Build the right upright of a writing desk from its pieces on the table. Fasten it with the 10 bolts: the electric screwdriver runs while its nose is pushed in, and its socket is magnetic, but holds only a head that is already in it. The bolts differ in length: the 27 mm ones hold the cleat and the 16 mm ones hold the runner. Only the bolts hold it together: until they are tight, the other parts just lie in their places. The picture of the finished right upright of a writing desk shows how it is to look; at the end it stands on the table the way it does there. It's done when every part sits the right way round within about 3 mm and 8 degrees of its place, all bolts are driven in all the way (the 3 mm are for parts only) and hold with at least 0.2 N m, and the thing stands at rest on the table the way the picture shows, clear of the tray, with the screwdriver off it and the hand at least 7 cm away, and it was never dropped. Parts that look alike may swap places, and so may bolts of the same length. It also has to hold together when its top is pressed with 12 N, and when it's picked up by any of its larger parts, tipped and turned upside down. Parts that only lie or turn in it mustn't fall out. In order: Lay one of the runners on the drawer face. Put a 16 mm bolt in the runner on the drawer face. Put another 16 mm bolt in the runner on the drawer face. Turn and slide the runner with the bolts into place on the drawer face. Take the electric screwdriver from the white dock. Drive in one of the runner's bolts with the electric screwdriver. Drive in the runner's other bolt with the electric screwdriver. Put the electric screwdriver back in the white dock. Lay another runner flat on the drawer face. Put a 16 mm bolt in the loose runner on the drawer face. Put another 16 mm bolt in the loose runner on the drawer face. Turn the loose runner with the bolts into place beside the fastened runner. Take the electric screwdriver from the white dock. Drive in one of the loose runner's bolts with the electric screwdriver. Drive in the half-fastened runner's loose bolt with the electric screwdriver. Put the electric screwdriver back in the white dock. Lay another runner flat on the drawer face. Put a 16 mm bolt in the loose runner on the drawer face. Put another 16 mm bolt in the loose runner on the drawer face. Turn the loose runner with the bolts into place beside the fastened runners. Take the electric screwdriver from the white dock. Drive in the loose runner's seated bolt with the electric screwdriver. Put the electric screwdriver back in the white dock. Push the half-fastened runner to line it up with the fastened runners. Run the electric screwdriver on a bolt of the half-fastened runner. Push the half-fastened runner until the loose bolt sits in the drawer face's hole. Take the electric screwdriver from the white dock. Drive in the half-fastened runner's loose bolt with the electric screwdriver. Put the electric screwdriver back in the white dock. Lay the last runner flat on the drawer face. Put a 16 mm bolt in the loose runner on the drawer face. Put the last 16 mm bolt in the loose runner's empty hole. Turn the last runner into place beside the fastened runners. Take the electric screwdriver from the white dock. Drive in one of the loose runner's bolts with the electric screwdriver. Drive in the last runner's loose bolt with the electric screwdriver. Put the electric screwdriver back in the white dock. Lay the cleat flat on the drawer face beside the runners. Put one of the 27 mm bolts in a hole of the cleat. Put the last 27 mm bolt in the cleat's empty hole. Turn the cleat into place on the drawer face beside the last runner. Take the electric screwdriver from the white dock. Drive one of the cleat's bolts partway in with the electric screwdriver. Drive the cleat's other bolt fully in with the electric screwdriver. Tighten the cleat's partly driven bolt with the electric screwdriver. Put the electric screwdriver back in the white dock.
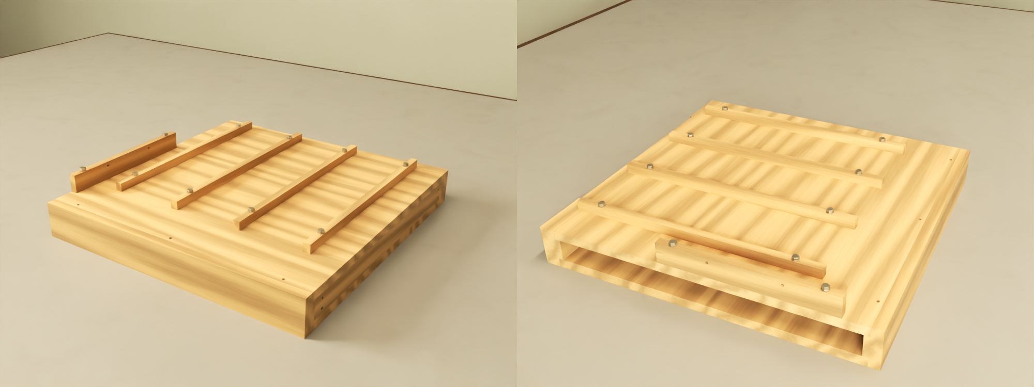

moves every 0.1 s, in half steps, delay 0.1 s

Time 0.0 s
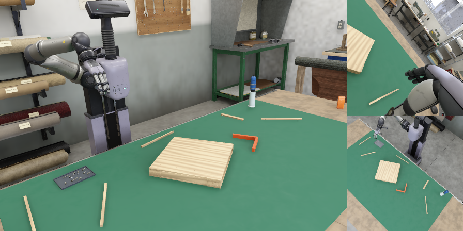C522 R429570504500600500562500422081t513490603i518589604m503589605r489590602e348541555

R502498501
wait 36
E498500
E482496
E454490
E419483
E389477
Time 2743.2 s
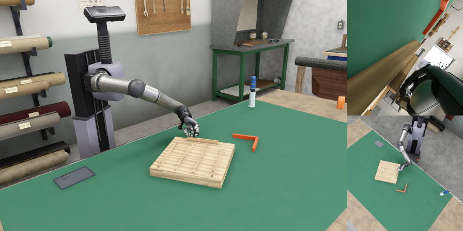C522 R515648553466530411594506466000t515534591i516545591m506536558r492535552e453589572

Rt500497500i500503500
Rt500495500i499505500
Rt500495500m500500502r500500502
Rr500499503
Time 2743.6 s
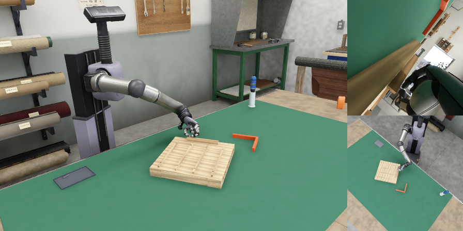C522 R515648553466530411594506466000t515531591i515549591m506536558r492535551e453589572

hold
Ri500501500m500500502r500500502
hold
Rr500500501
Rm500500501r500500501
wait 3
R501496504501500499500
R503490513507500496500e503484503
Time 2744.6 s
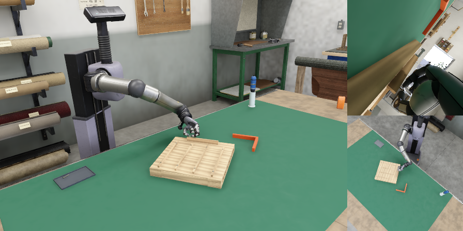C522 R515648553466530411594506466003t515528591i515551592m506536562r492534555e453589572

R506482519515502492500
R506476516528502486500
R504472510539504481500
R500472500547504477500
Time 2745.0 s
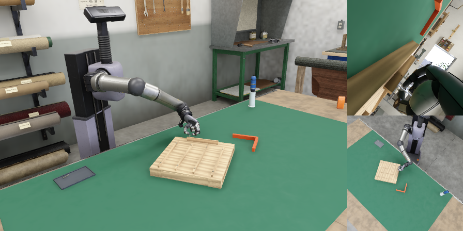C522 R516647555467537413594505466003t515528591i515551592m506536562r492534555e452587571

R499472496548504476500
R499474496545502476500
R499478496538502480500
R499482499526502487500
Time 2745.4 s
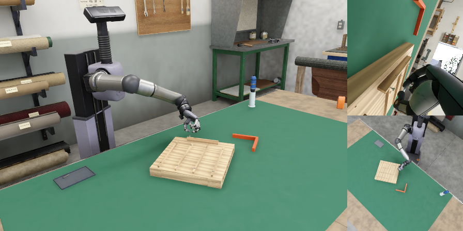C522 R516644555471561426594502465003t515528591i515551592m506536562r492534555e447581564

R500490500515502492500
hold
hold
hold
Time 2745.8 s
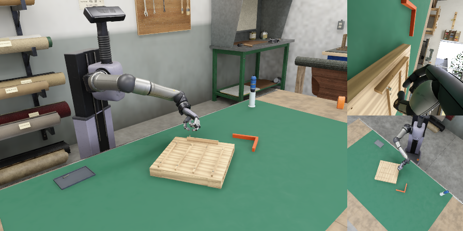C522 R516642555474571434593501464003t515528591i515551592m506536562r492534555e444579560

hold
hold
R499498501
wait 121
E489501
E465502
E433503
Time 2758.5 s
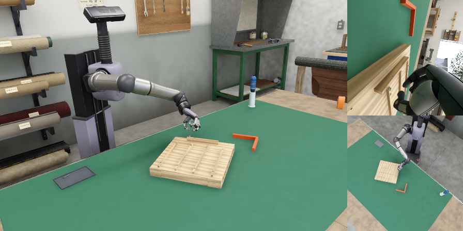C522 R516642555474571434593500464003t515528591i515551592m506536562r492534555e444579560

E400504
E375505
E360505
E359506
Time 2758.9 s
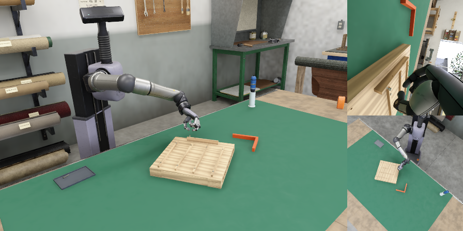C522 R516642555474571434593500464003t515528591i515551592m506536562r492534555e444579560

E372505
E397504
E432503
hold
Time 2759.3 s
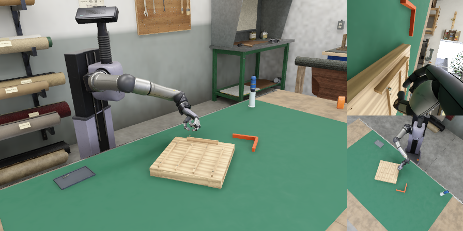C522 R516642555475571434593500464003t515528591i515551592m506536562r492534555e444579560

hold
hold
hold
hold
hold
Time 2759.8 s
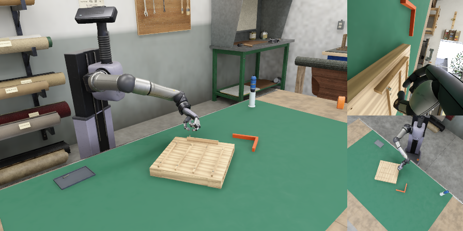C522 R516642555474571434593500464003t515528591i515551592m506536562r492534555e444579560

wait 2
R492498500
R471496488504498499500
R443496476510496498500
R411496461514494497500
R389500451518492498500
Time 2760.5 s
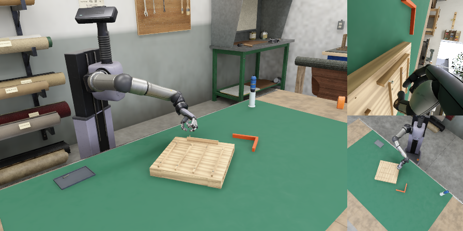C522 R511642552476573436594501465003t515528591i515551592m506536562r492534555e440578557

R377500446520492498500e362494414
R372500443522492497500
R370498441521492495500
R368498444520492496500
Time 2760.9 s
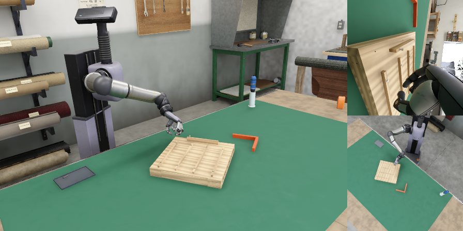C522 R493643543480580443595503470003t515528591i515551592m506536562r492534555e421576543

R369500445520492496500
R369500447520492498500
R371500447522492497500
R371500447522492497500
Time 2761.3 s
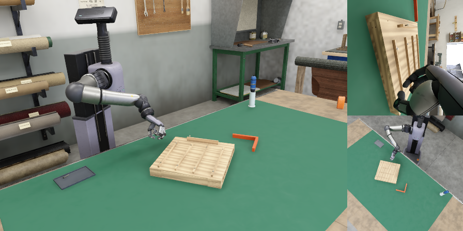C522 R472643534484586451597503475003t515528591i515551592m506536562r492534555e392581536

R371500445521492495500e319586553
R370500443520492496500
R369498439520492496500
R369496437520492496500
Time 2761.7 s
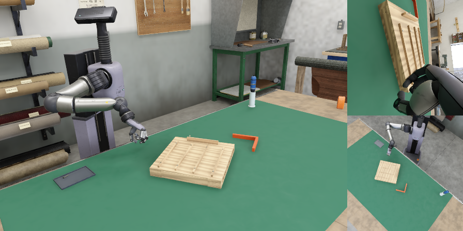C522 R452643526489591461598504480003t515528591i515551592m506536562r492534555e363594543

R369496435520492496500
R369498437520492498500
R371498437520492498500
R371500439520492496500e452526562
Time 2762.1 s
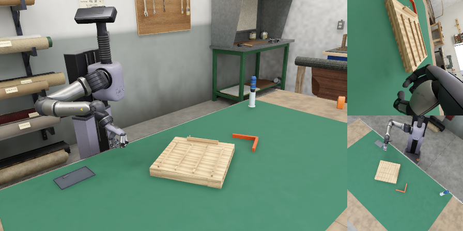C522 R431643516492595471599503485003t515528591i515551592m506536562r492534555e344602556

R371500439520492496500
R371502439520490496500
R370502441520490496500
R370500443520490496500e494510512
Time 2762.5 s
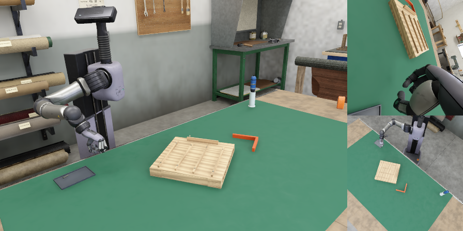C522 R411643506495598482599503490003t515528591i515551592m506536562r492534555e338606565

R372500443520492496500
R374502442520492496500
R376514442520492498500
R388528447518492498500
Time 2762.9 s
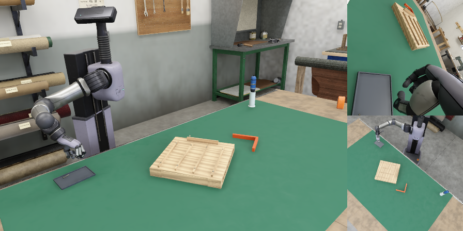C522 R391644497499600492600501494003t515528591i515551592m506536562r492534555e337607566

R417558461512494499500e528506469
R452582478508496500500
R477586491
R491572496
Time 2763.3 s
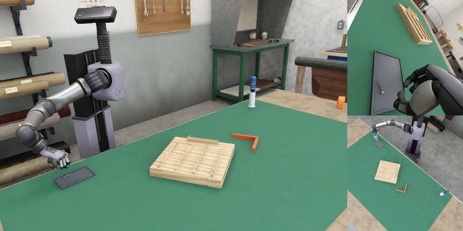C522 R378653491500600500600500498003t515528591i515551592m506536562r492534555e341607562

R498546500
R500522500498500500500
hold
hold
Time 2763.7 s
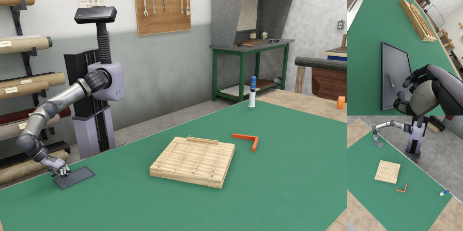C522 R377660491500600500600500498003t515528591i515551592m506536562r492534555e343609561

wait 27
R504500507
R506502519
R509504531
R510508537
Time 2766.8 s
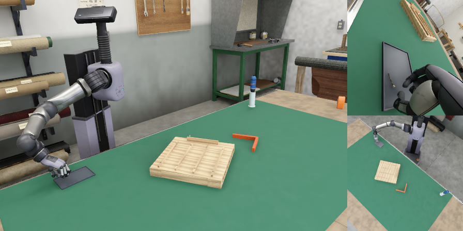C522 R377661492500600500600500498003t515528591i515551592m506536562r492534555e342609562

R511512532
R507516523
R505514513
R503510505
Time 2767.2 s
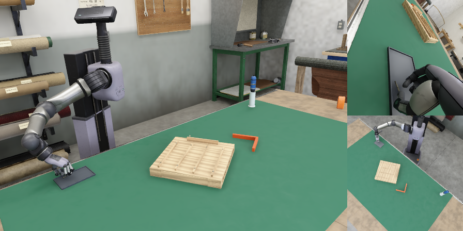C522 R379662496500600499600500498003t515528591i515551592m506536562r492534555e339610566

hold
hold
hold
hold
hold
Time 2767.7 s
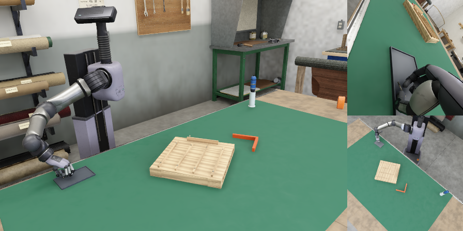C522 R379664497500600500600500498003t515528591i515551592m506536562r492534555e339611566

hold
hold
R500500502
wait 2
R502502502
hold
Rt500503499i500497499
Rt501505498i501495498m500500498r500500497
Rt501506497i501494497m500500497
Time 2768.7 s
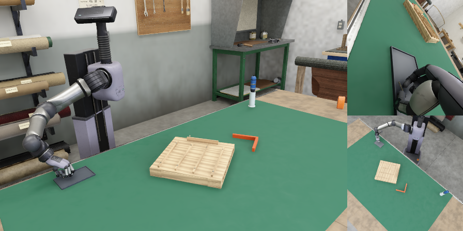C522 R379664497500600500600500498002t515528591i515551591m506536562r492534555e339611566

Rt501506497i501495498
R502500502t500504498m500500497r500500498
Rm500500497r500500498
R500502502t500502500i500498500r500500498
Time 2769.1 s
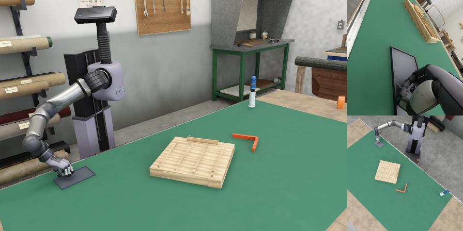C522 R379664497500600500600500498000t516535588i516545589m506536559r492534552e339611566

Rt500500501i500500501m500500497r500500498
Ri500499501m500501498r500501498
Rt500501501
R502500500t500502500
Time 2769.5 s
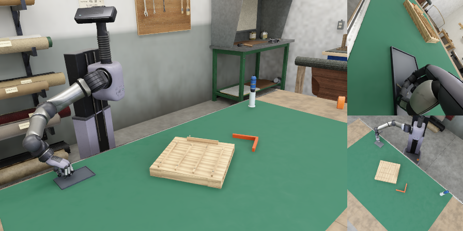C522 R379664497500600500600500498000t515534589i516545589m506536555r492534550e339611566

Rt500503499i500498500
Rt500504498r500501499
Rt500505498i500497499m500501499
Rr500501499
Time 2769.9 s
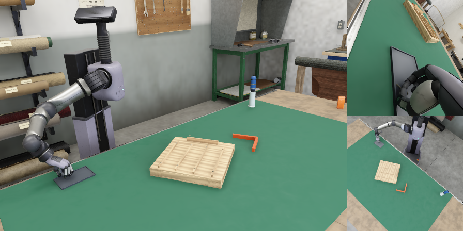C522 R379664497500600500600500498000t515534589i516544589m506537555r492535549e339611566

Rm500501498r500500499
hold
Ri501496499r500500499
hold
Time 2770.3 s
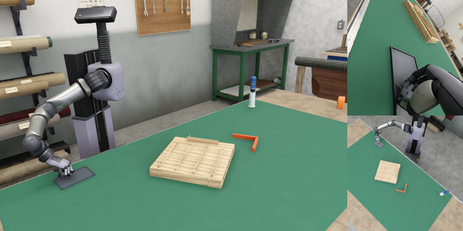C522 R379664497500600500600500498000t515535589i516544590m506538553r492536547e339611566

hold
R500502502
Rt501505498
Re489384470
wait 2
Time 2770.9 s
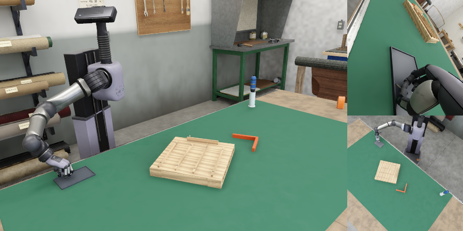C522 R379664497500600499600500498000t515535590i517544590m506538553r492536547e339609565

Rt501505497i500496498
Rt501503498i500497499
Rt500503499i500498500m500499502r500500501
Rr500499502
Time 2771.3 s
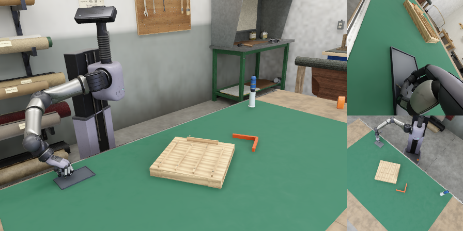C522 R379664497500600500600500498000t515535589i516544590m506538553r492536547e338596562

Rt500504498i500497499
Rt500505498
Rt501505497i501496498m500500499r500501499
Rt501504498i501497499
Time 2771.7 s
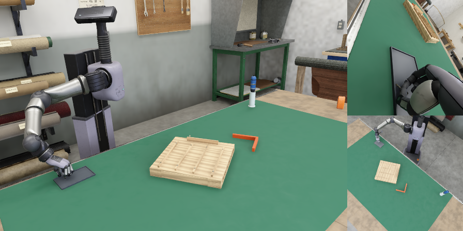C522 R379664497500600500600500498000t515535589i516544590m506537555r492535549e338596562

Rt500503499i500498500
R500500502
R500496502t500502499i499499500m500500501r500499501
R502490500
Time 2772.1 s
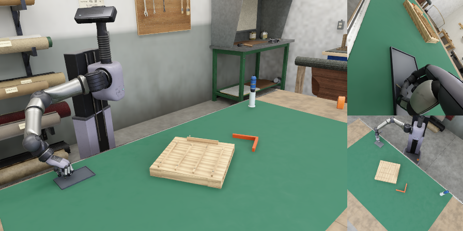C522 R379664497500600500600500498000t514535590i516544590m506537554r492536548e338596562

R502482502t500502499i500499500m500500502r500499502
R502498502t500502500i500499500m500500502
Rr500500502
Rm500500502
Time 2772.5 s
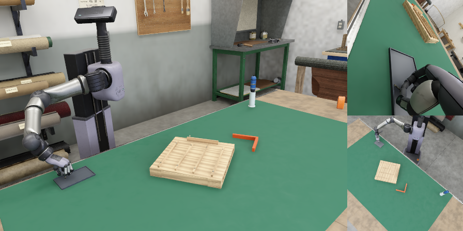C522 R379663497500600500600500498000t514535590i516544591m506537556r492535550e337595562

hold
hold
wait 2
Rt501499500i500501500m499500502r500499502
Rt500495500i499505500m499499503r500499504
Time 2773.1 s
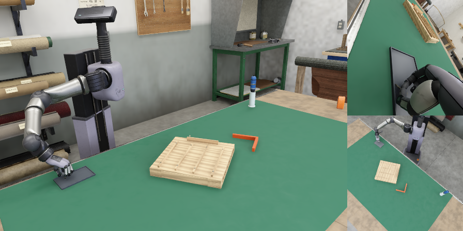C522 R379664497500600500600500498000t514535590i516544591m506537557r492535551e338596562

Rt500493500i499506500m500499504r500499504
Rm500499503
Rm500500502
Rr500500501
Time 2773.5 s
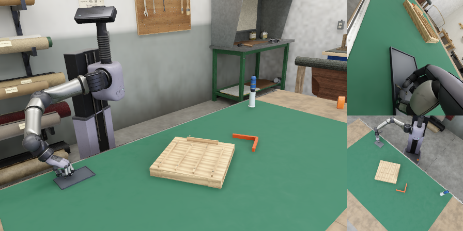C522 R379664497500600500600500498002t514528590i515550591m505536562r492534555e338596562

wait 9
R500488502
R500476502
R500470502
R502472502
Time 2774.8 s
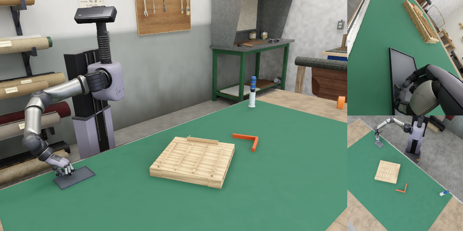C522 R379663497500600500600500498003t514528590i515551591m505536562r492534556e337595562

R502482502
hold
hold
hold
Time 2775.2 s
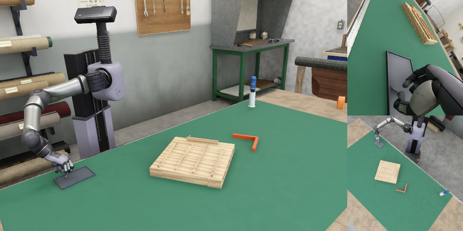C522 R379659497500600500600500498003t514528590i515551591m505536562r492534556e337594563

hold
R502498502
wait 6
R502490502
R502466502
R502440500500502500500
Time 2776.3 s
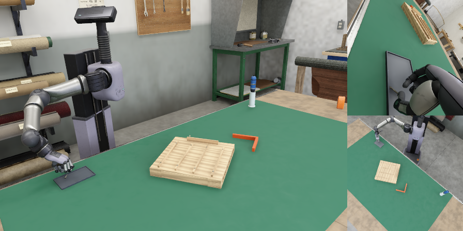C522 R379659497500600500600500498003t514528590i515551591m505536562r492534556e337594563

R500412492500510500500
R496414480500520500500
R493452467500534500500
R492504463500540500500
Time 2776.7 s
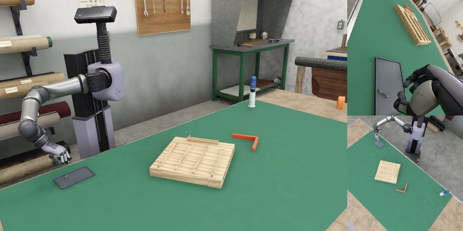C522 R378647495500600500600500492003t514528590i515551591m505536562r492534556e335590564

R493552471500532500500
R496576484
R499574496
R502558502
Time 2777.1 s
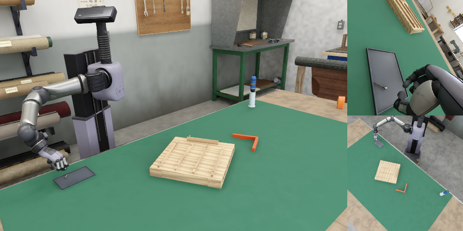C522 R377654491500600500597500476003t514528590i515551591m505536562r492534556e336590563

R502534502
hold
hold
hold
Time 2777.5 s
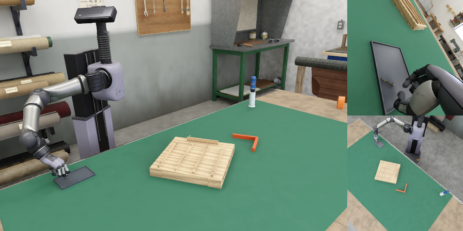C522 R377660491500600500597500475003t514528590i515551591m505536562r492534556e337593562

hold
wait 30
R503500505500490500500
R504500509500478500500
R507502513500468500500
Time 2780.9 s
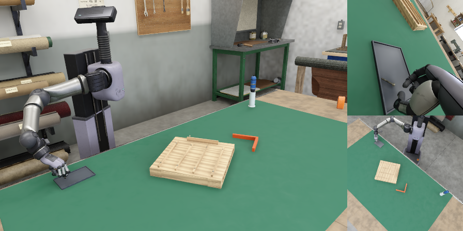C522 R377660491500600500597500478003t514528590i515551591m505536562r492534556e337593562

R507502515500462502500
R509502514500458500500
R510504516500456500500
R510504516500456500500
